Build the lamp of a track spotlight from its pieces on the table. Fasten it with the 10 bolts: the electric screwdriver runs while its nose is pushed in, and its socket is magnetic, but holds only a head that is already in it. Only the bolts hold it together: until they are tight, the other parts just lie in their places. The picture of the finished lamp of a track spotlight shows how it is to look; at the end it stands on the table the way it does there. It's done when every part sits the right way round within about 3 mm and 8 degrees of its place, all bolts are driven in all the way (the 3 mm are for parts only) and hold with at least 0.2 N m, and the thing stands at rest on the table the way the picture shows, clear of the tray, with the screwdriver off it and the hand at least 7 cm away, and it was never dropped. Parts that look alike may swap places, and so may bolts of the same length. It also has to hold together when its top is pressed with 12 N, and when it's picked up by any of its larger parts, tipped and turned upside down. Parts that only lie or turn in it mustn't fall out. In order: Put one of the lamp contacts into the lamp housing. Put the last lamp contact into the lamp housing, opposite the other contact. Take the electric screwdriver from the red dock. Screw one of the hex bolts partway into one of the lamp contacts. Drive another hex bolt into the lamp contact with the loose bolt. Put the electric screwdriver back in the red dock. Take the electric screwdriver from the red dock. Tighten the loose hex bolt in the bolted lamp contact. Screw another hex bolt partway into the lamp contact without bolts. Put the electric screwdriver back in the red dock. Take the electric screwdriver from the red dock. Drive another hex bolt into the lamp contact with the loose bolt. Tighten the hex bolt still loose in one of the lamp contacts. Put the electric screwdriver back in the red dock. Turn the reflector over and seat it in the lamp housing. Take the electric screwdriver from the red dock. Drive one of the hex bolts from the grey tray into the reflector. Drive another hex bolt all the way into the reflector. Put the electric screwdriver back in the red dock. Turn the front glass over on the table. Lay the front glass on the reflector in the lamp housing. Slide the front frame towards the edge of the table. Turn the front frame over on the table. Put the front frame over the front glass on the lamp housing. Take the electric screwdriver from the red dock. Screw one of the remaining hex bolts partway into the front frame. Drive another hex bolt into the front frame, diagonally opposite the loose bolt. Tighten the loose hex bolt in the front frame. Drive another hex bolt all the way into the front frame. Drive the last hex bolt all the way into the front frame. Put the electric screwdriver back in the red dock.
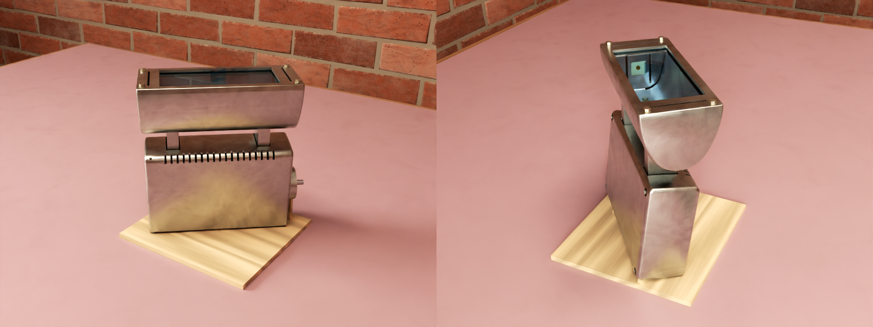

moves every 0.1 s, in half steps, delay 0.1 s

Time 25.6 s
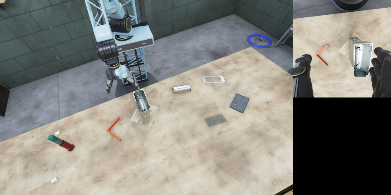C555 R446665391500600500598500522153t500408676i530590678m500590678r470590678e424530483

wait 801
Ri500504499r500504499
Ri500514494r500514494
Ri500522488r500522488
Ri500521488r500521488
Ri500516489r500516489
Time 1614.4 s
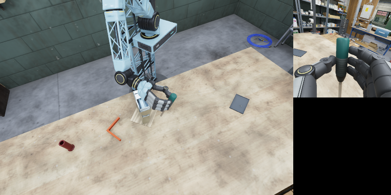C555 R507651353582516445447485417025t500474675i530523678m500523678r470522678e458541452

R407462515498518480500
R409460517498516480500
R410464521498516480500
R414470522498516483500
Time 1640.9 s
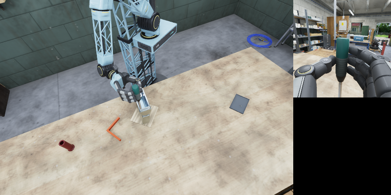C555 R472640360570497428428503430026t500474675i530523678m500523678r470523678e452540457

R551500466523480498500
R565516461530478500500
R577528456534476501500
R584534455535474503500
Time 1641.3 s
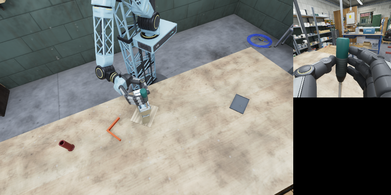C555 R485642352580509441440518422026t500474675i530523678m500523678r470523678e458541452

R585536456537476504500
R586536458537478507500
R589534461534480510500
R590534462534482513500
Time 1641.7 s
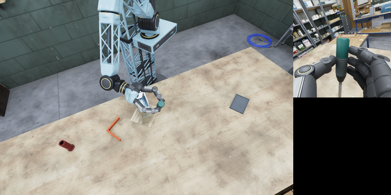C555 R504650343589525461454538420026t500474675i530523678m500523678r470523678e466547442

R592536466532484514500
R594536469529486517500
R596534471529488519500
R597534475528490521500
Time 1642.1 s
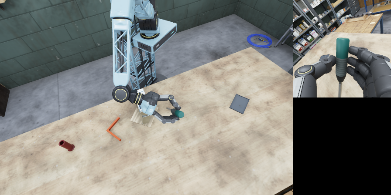C555 R524659336589542481459552425026t500474675i530523678m500523678r470523678e478553433

R597536478525492521500
R596536479522494523500
R597534481520494525500
R600532487518496525500
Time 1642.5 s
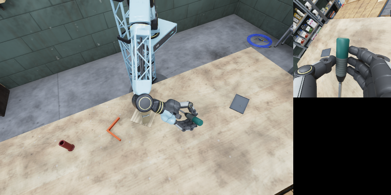C555 R545667331581558496455559433026t500474675i530523678m500523678r470523678e494560427

R599534489516498526500
R599532492513498526500
R601532494510500526500t500522492e596532495
R601534496508500526500
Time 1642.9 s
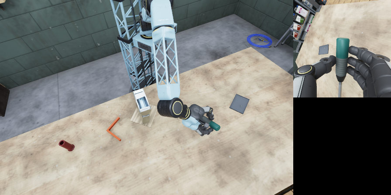C555 R566675329569572506445557439026t500474675i530523678m500523678r470523678e514567424

R602532501505500526500
R600530502503502524500
R599530503502504526500m500488496
R600532508499504523500
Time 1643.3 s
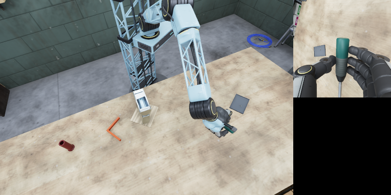C555 R588683329554584509435549442026t500474675i530523678m500523677r470522678e533575425

R602532509496504523500
R600530511495504521500
R603530516494504520500
R600532519491504519500
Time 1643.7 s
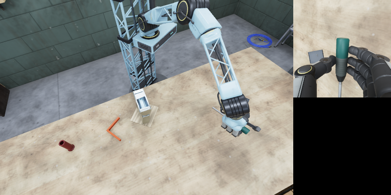C555 R609691331540592506426536443026t500474675i530523678m500523677r470522678e551584429

R600530522488504517500
R600530525487504515500
R598530526485506514500
R598530529485506511500
